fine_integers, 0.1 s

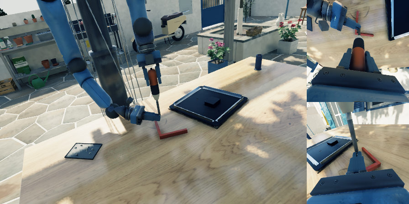R 494 35 834, 63 75 -20, 77 -64 0, 2. L 509 39 1022, 28 -10 -96, 38 93 2, 39. Base. Camera 1183 -272 1342, -80 35 -49, 47 87 -16
49398,3476,83371,-18864,-8894,-15482,164,50870,3935,102189,5491,27900,-606,3914,0,0,0

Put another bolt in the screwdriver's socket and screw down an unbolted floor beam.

49409,3622,83574,-17731,-8426,-16376,440,50840,4009,101860,5467,27842,-722,2943,1,14,2
